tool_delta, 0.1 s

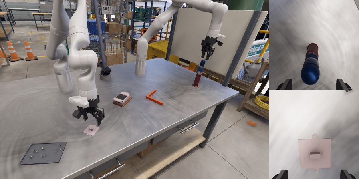R -185 490 503, 0 100 0, -92 0 39, 72. L 559 289 1027, 0 100 0, 3 0 -100, 63. Camera 554, 3 52 86, 100 -6 0

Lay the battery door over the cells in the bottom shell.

R511503519500500500500
